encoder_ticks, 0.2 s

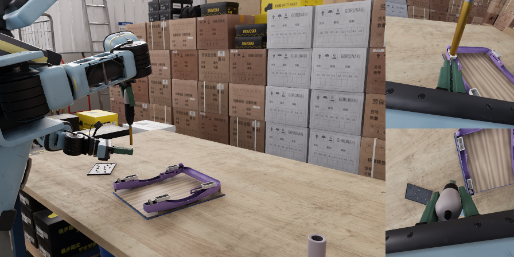R joints 123 -4 -87 68 87 -95 83, 539 72 315, 21 -4 -98, -20 -98 0, 35. L joints 76 43 -93 115 -32 -46 -84, 529 76 123, 84 -49 -22, -50 -87 0, 2. Torso joints 442. Base. Camera -234 -1089 514, 67 71 -22, 72 -69 -2
3449,2008,1064,2827,3033,966,2992,35,2911,2541,986,3355,1684,1527,1093,2,442,0,0,2048

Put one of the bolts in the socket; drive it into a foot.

3439,2020,1069,2843,3030,983,2896,0,2906,2539,985,3350,1679,1529,1098,0,443,0,0,2048
